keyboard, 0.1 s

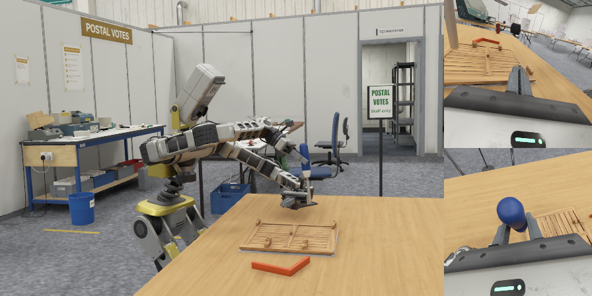R 311 270 1782, 73 60 -34, -34 -12 -93, 33. L 234 450 1832, -57 4 -82, -82 1 57, 2. Base. Camera 529, 0 12 99, 100 4 0

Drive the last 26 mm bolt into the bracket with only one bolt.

R> a18 r4 w9 i2 j1 x9 L> z3
